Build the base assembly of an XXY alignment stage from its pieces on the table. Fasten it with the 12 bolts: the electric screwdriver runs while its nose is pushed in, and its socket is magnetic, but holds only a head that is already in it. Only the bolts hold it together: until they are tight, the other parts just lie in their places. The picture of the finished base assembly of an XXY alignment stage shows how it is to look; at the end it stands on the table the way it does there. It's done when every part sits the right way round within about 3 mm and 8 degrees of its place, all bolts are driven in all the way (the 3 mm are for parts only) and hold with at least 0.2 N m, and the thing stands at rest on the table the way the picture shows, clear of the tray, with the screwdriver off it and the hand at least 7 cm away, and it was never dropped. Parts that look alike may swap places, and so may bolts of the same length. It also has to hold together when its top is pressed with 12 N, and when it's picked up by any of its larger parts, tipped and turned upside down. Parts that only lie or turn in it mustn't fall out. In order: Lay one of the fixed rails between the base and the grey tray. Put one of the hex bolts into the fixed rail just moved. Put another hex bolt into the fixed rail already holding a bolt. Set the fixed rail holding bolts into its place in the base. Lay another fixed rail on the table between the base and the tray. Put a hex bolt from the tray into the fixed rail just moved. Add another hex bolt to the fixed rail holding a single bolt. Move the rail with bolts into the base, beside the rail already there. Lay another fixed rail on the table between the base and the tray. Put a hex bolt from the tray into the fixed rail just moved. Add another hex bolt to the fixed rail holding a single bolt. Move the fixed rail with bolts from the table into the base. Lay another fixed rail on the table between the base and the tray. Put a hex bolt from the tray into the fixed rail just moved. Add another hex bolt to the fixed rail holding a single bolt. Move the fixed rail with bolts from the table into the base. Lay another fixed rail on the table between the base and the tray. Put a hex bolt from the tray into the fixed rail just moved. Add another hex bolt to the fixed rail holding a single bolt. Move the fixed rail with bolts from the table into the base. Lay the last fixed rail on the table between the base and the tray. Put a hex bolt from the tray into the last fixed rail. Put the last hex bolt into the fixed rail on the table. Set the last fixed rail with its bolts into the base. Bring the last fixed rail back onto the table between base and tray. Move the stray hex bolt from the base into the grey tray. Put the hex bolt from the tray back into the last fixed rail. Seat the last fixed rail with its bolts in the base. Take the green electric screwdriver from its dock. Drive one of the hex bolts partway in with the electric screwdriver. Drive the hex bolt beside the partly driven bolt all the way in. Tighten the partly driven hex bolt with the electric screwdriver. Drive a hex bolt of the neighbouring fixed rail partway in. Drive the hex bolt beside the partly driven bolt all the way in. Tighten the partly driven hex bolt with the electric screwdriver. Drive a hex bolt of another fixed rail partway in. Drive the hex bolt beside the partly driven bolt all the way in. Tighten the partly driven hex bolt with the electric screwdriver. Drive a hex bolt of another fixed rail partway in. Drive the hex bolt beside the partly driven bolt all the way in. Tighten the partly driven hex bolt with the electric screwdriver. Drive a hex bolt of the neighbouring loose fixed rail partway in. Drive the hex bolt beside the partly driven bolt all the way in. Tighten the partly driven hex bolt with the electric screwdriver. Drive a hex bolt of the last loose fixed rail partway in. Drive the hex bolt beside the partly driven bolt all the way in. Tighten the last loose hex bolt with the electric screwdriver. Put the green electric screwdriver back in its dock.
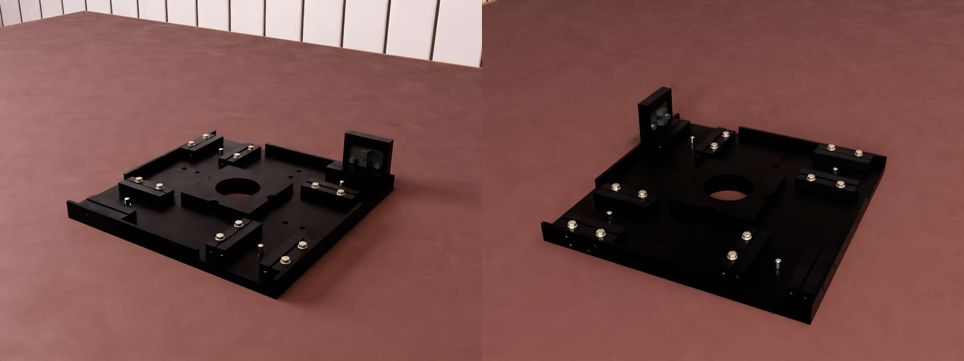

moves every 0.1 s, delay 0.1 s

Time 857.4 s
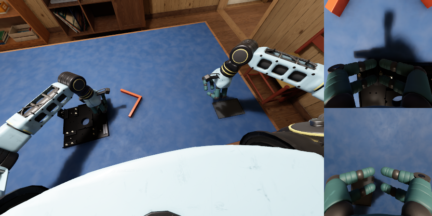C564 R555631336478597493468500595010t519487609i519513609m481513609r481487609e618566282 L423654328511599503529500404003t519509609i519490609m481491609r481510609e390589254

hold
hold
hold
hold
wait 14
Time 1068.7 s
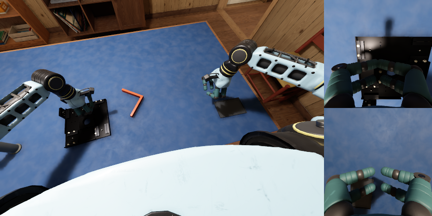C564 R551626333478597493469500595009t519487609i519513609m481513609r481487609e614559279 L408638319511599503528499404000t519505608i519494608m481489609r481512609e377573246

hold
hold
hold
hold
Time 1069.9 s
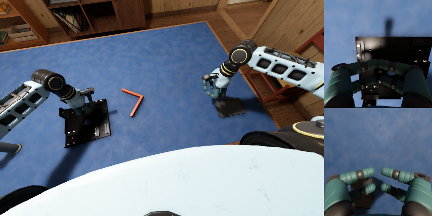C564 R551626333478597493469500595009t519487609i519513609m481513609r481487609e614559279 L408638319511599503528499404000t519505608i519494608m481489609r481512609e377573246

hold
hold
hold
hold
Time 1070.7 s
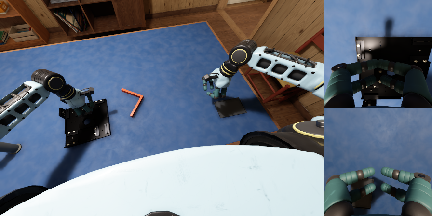C564 R551626333478597493469500595009t519487609i519513609m481513609r481487609e614559279 L408638319511599503528499404000t519505608i519494608m481489609r481512609e377573246

hold
hold
hold
hold
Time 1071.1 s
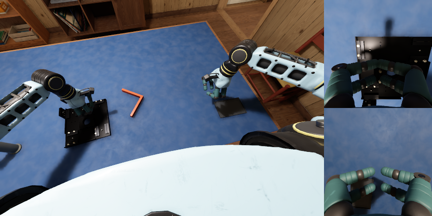C564 R551626333478597493469500595009t519487609i519513609m481513609r481487609e614559279 L408638319511599503528499404000t519505608i519494608m481489609r481512609e377573246

hold
hold
hold
hold
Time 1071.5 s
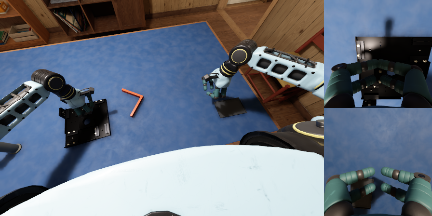C564 R551626333478597493469500595009t519487609i519513609m481513609r481487609e614559279 L408638319511599503528499404000t519505608i519494608m481489609r481512609e377573246

hold
hold
hold
hold
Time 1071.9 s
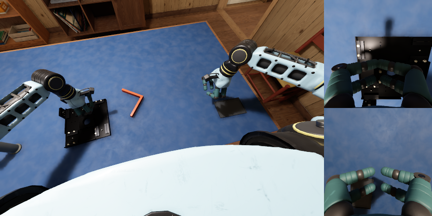C564 R551626333478597493469500595009t519487609i519513609m481513609r481487609e614559279 L408638319511599503528499404000t519505608i519494608m481489609r481512609e377573246

hold
hold
hold
hold
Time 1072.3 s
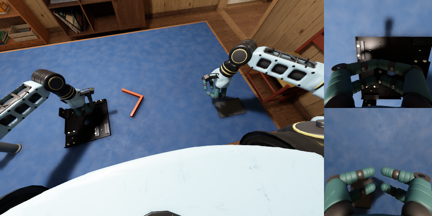C564 R551626333478597493469500595009t519487609i519513609m481513609r481487609e614559279 L408638319511599503528499404000t519505608i519494608m481489609r481512609e377573246

hold
hold
hold
L501500499
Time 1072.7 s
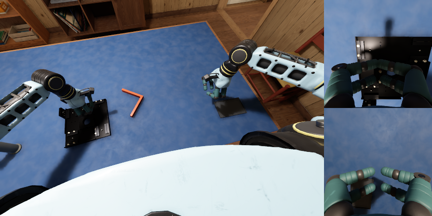C564 R551626333478597493469500595009t519487609i519513609m481513609r481487609e614559279 L408638319511599503528499404000t519505608i519494608m481489609r481512609e377573246

L503500500501499500500
L506501500
L510502501
L515504502
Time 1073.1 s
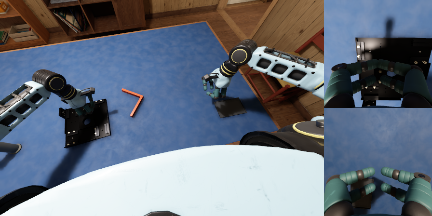C564 R551626333478597493469500595009t519487609i519513609m481513609r481487609e614559279 L409639319511599503528500404000t519505608i519494608m481489609r481512609e377573246

L518506504
L520507505
L520507505
L519508504
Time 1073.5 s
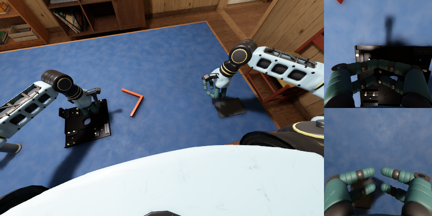C564 R551626333478597493469500595009t519487609i519513609m481513609r481487609e614559279 L415641321511599503528500404000t519505608i519494608m481489609r481512609e379576249

L516508503
L511508502
L507508501
L504508501
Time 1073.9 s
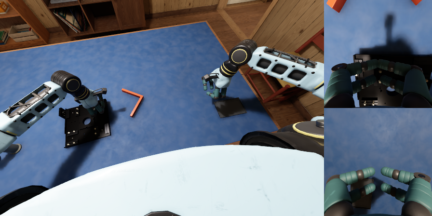C564 R551626333478597493469500595009t519487609i519513609m481513609r481487609e614559279 L419643322511599503528500404000t519505608i519494608m481489609r481512609e381578251

L502507500
L501505499
L500504499
hold
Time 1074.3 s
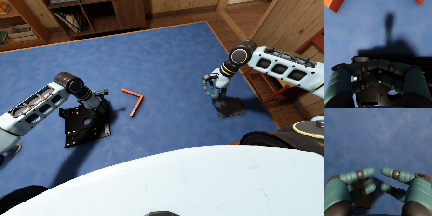C564 R551626333478597493469500595009t519487609i519513609m481513609r481487609e614559279 L420646322511599503528500404000t519505608i519494608m481489609r481512609e382579251

hold
hold
hold
hold
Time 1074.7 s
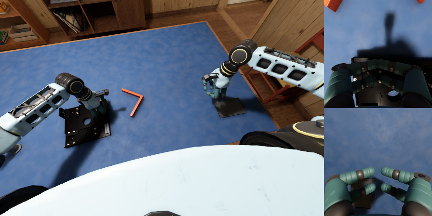C564 R551626333478597493469500595009t519487609i519513609m481513609r481487609e614559279 L420646322511599503528500404000t519505608i519494608m481489609r481512609e382579251

hold
hold
hold
hold
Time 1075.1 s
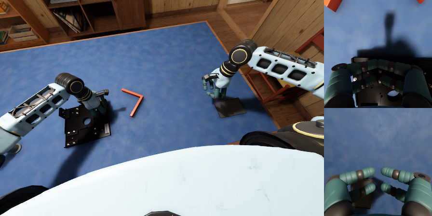C564 R551626333478597493469500595009t519487609i519513609m481513609r481487609e614559279 L420646322511599503528500404000t519505608i519494608m481489609r481512609e382579251

hold
hold
hold
hold
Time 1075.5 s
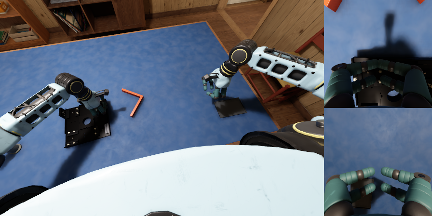C564 R551626333478597493469500595009t519487609i519513609m481513609r481487609e614559279 L420646322511599503528500404000t519505608i519494608m481489609r481512609e382579251

hold
hold
hold
hold
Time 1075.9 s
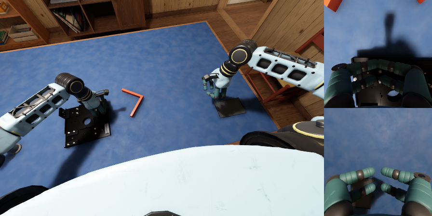C564 R551626333478597493469500595009t519487609i519513609m481513609r481487609e614559279 L420646322511599503528500404000t519505608i519494608m481489609r481512609e382579251

hold
hold
hold
hold
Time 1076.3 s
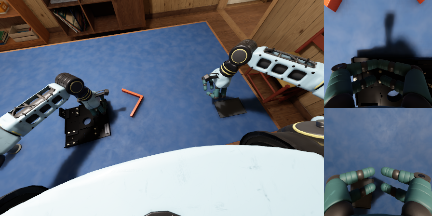C564 R551626333478597493469500595009t519487609i519513609m481513609r481487609e614559279 L420646322511599503528500404000t519505608i519494608m481489609r481512609e382579251

hold
hold
hold
hold
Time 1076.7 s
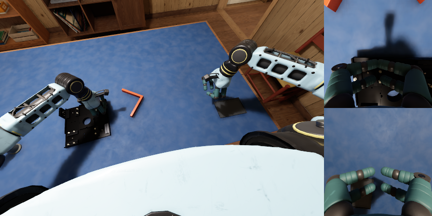C564 R551626333478597493469500595009t519487609i519513609m481513609r481487609e614559279 L420646322511599503528500404000t519505608i519494608m481489609r481512609e382579251

hold
hold
hold
hold
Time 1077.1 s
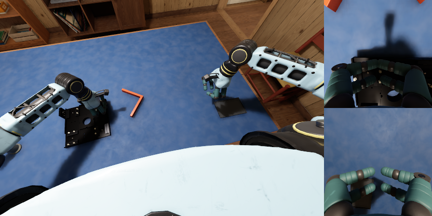C564 R551626333478597493469500595009t519487609i519513609m481513609r481487609e614559279 L420646322511599503528500404000t519505608i519494608m481489609r481512609e382579251

hold
hold
hold
hold
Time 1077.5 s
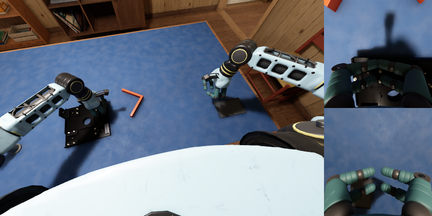C564 R551626333478597493469500595009t519487609i519513609m481513609r481487609e614559279 L420646322511599503528500404000t519505608i519494608m481489609r481512609e382579251

hold
hold
hold
hold
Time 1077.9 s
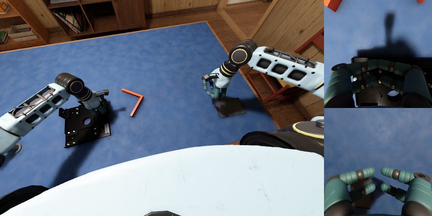C564 R551626333478597493469500595009t519487609i519513609m481513609r481487609e614559279 L420646322511599503528500404000t519505608i519494608m481489609r481512609e382579251

hold
hold
hold
hold
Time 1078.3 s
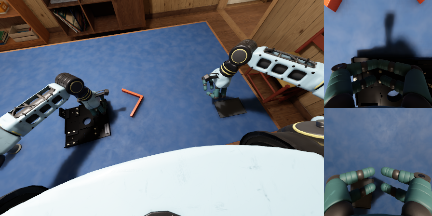C564 R551626333478597493469500595009t519487609i519513609m481513609r481487609e614559279 L420646322511599503528500404000t519505608i519494608m481489609r481512609e382579251

hold
hold
hold
hold
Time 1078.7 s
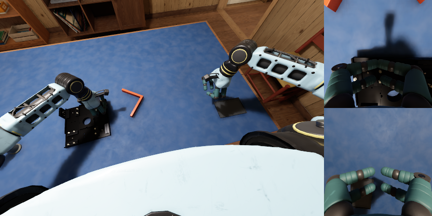C564 R551626333478597493469500595009t519487609i519513609m481513609r481487609e614559279 L420646322511599503528500404000t519505608i519494608m481489609r481512609e382579251

hold
hold
hold
hold
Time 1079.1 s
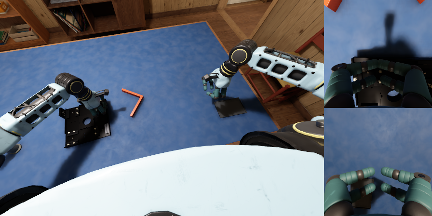C564 R551626333478597493469500595009t519487609i519513609m481513609r481487609e614559279 L420646322511599503528500404000t519505608i519494608m481489609r481512609e382579251

hold
hold
hold
hold
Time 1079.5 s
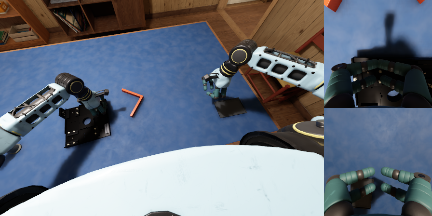C564 R551626333478597493469500595009t519487609i519513609m481513609r481487609e614559279 L420646322511599503528500404000t519505608i519494608m481489609r481512609e382579251

hold
hold
hold
hold
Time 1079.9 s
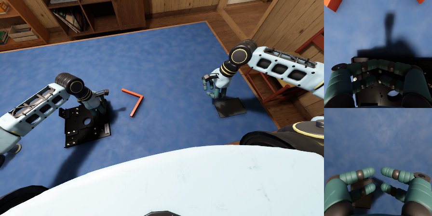C564 R551626333478597493469500595009t519487609i519513609m481513609r481487609e614559279 L420646322511599503528500404000t519505608i519494608m481489609r481512609e382579251

hold
hold
hold
hold
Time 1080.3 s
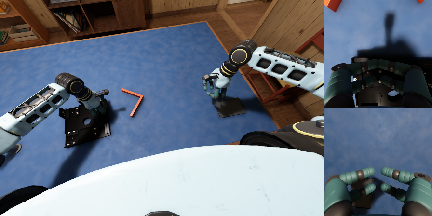C564 R551626333478597493469500595009t519487609i519513609m481513609r481487609e614559279 L420646322511599503528500404000t519505608i519494608m481489609r481512609e382579251

L499500499
hold
L499501500
hold
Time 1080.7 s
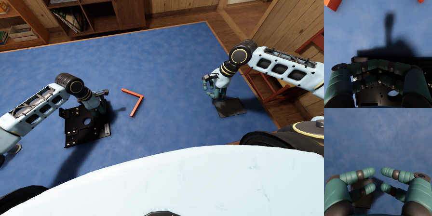C564 R551626333478597493469500595009t519487609i519513609m481513609r481487609e614559279 L420646322511599503528500404000t519505608i519494608m481489609r481512609e382579251

L500501500
hold
hold
L500500499
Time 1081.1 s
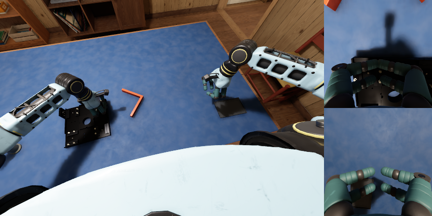C564 R551626333478597493469500595009t519487609i519513609m481513609r481487609e614559279 L420647323511599503528500404000t519505608i519494608m481489609r481512609e382579251

hold
hold
hold
hold
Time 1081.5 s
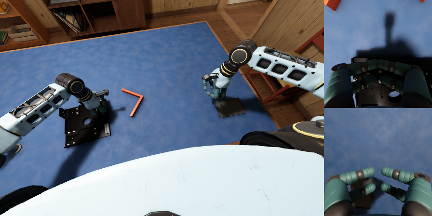C564 R551626333478597493469500595009t519487609i519513609m481513609r481487609e614559279 L420647323511599503528500404000t519505608i519494608m481489609r481512609e382579251

hold
hold
hold
hold
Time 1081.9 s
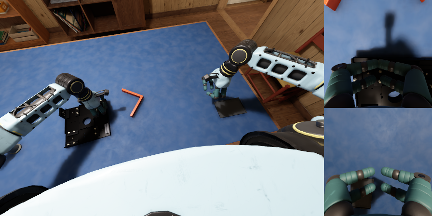C564 R551626333478597493469500595009t519487609i519513609m481513609r481487609e614559279 L420647323511599503528500404000t519505608i519494608m481489609r481512609e382579251

hold
hold
hold
hold
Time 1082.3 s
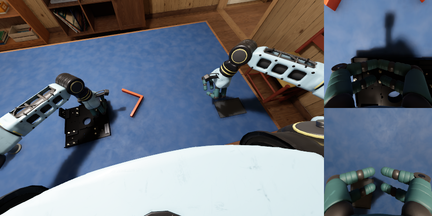C564 R551626333478597493469500595009t519487609i519513609m481513609r481487609e614559279 L420647323511599503528500404000t519505608i519494608m481489609r481512609e382579251

hold
hold
hold
hold
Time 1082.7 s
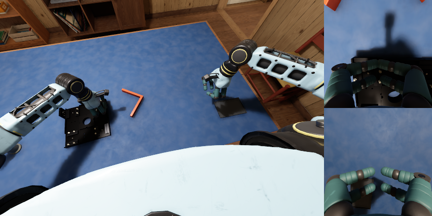C564 R551626333478597493469500595009t519487609i519513609m481513609r481487609e614559279 L420647323511599503528500404000t519505608i519494608m481489609r481512609e382579251

L500500499
hold
L500501499
L500501499
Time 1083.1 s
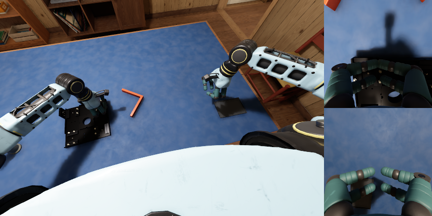C564 R551626333478597493469500595009t519487609i519513609m481513609r481487609e614559279 L420647323511599503528500404000t519505608i519494608m481489609r481512609e382579251

L500501499
L500501499
L500501499i500509493
L500501499t500495497m500512491
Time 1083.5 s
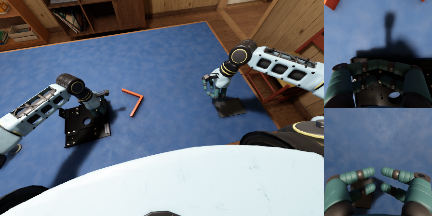C564 R551626333478597493469500595009t519487609i519513609m481513609r481487609e614559279 L420647323511599503528500404000t519504607i519496607m481491608r481509607e382580251

L500501499i500508494m500510493r500491494
L500501499t500494497i500509494m500506497r500494497
hold
Lt500494496i500509493m500507496
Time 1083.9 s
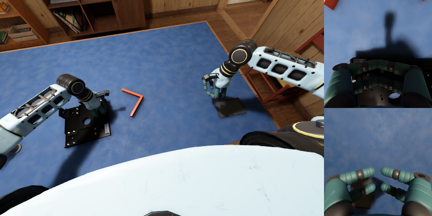C564 R551626333478597493469500595009t519487609i519513609m481513609r481487609e614559279 L420648323511599503528500404000t519503608i519496608m481495606r481506606e382580251

Li500510493r500493496
Li500510492
hold
Lt500493495
hold
hold
Lm500508494
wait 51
L500498499
L500497499
L500495499
L499492499
L498490499
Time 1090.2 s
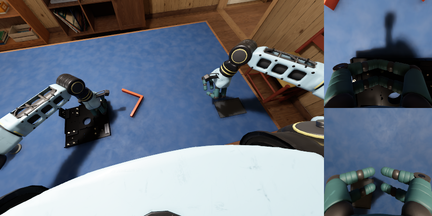C564 R551626333478597493469500595009t519487609i519513609m481513609r481487609e614559279 L420647323511599503528500404000t519503608i519496608m481495606r481506606e382580251

L494487498t500497497i500507494m500505496r500495496
L489484496t500507500i500496498m500494500r500505500
L485482495t500514501i500483501m500484503r500516503
L483480494t500517502i500480502m500481503r500518503
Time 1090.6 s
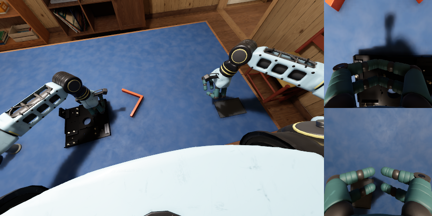C564 R551626333478597493469500595009t519487609i519513609m481513609r481487609e614559279 L418643322511599504528500404000t519507607i519494607m481493606r481508606e380577250

L485482494t500515501
L487485495
L492490496t500505500
hold
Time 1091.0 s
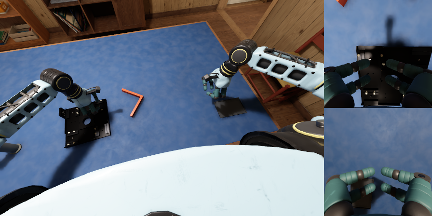C564 R551626333478597493469500595009t519487609i519513609m481513609r481487609e614559279 L413638321511599504528500404031t519523609i519476609m481476609r481524609e378575248

hold
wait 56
Lt500499500i500501500m500501500r500499500
L500500499500499499500t500497499i500504498m500504498r500496498
L500501499501497497500t500494497i500508496m500508496r500492496
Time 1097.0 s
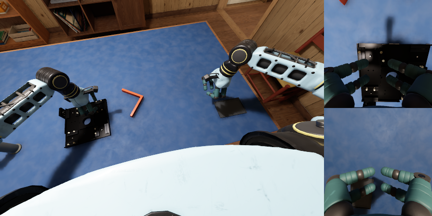C564 R551626333478597493469500595009t519487609i519513609m481513609r481487609e614559279 L412637320511599503528500404033t519525609i519476609m481475609r481524609e378574247

L501502499502495493500t500499500i500501500m500501500r500499500
L502503498504492490500i500498501r500502501
L503504497506490487500
L503505496507488485500m500498501
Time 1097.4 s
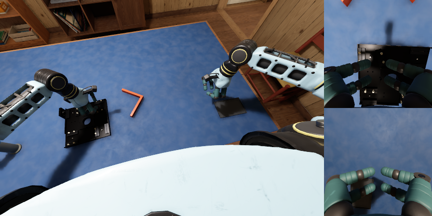C564 R551626333478597493469500595009t519487609i519513609m481513609r481487609e614559279 L413638320518598506534500406028t519522609i519478608m481478608r481522608e377574244

L503505497508487483500
L503505497508486483500
L503504498508487484500
L503504498508489487500
